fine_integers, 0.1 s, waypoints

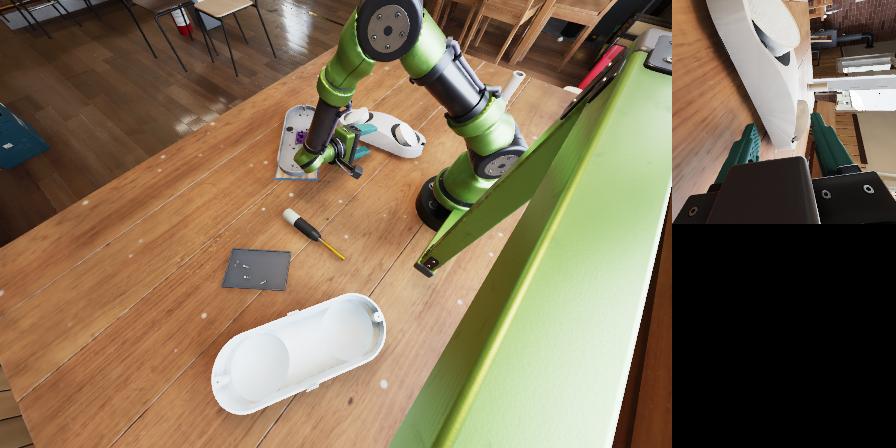R 290 -14 67, -15 -94 -30, 1 -30 95, 59. Camera 21 451 527, 30 -36 -88, -77 -64 0
28978,-1392,6653,18705,-981,-1447,5889

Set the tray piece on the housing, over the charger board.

29496,-3561,10653,21417,-5209,-1562,7289
